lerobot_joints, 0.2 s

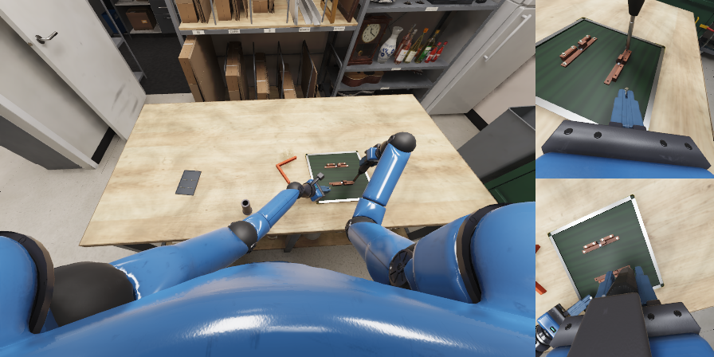R joints 32 23 96 8 -101 -20, 551 -480 174, 33 -6 -94, -17 -99 0, 37. L joints -45 29 45 54 -31 114, 491 -319 40, 24 -81 -53, -96 -28 0, 2. Torso joints 678. Base. Camera 99 -4 829, 52 -3 -86, -6 -100 0
{"right_j1.pos": 32.4, "right_j2.pos": 22.7, "right_j3.pos": 96.5, "right_j4.pos": 7.8, "right_j5.pos": -100.8, "right_j6.pos": -20.1, "right_grip.pos": 40, "left_j1.pos": -44.5, "left_j2.pos": 28.7, "left_j3.pos": 45.2, "left_j4.pos": 53.9, "left_j5.pos": -30.6, "left_j6.pos": 113.9, "left_grip.pos": 2, "t1.pos": 678.3, "forward.pos": 0.0, "left.pos": 0.0, "turn_left.pos": 0.0}

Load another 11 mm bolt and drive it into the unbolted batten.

{"right_j1.pos": 32.4, "right_j2.pos": 22.4, "right_j3.pos": 97.0, "right_j4.pos": 7.8, "right_j5.pos": -100.7, "right_j6.pos": -20.1, "right_grip.pos": 29, "left_j1.pos": -44.5, "left_j2.pos": 29.2, "left_j3.pos": 43.9, "left_j4.pos": 55.3, "left_j5.pos": -30.1, "left_j6.pos": 112.4, "left_grip.pos": 0, "t1.pos": 678.4, "forward.pos": 0.0, "left.pos": -0.1, "turn_left.pos": 0.0}
